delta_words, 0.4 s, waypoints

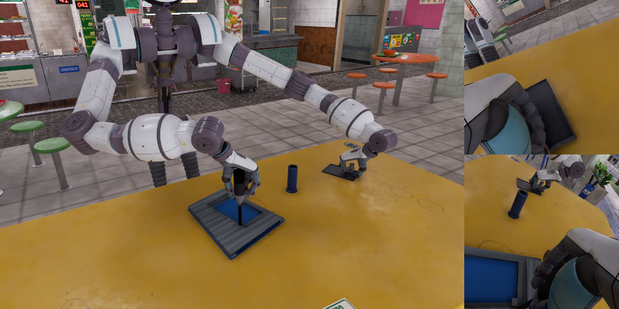R 11 550 901, -6 100 0, 94 6 34, 20, tips 22 32 152, 34 68 153, 10 78 154. L 515 698 1264, 7 99 10, 77 2 -64, 0, tips 25 -50 132, 28 -67 134, 9 -55 78. Base. Camera 1458, -1 42 91, 100 3 0

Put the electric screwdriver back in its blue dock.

R up 1 tipaway 0 close 15t502529491i498491496m498481491 L down 3 away 3 tipaway 0t500498499i500502499m500500500 B500500500
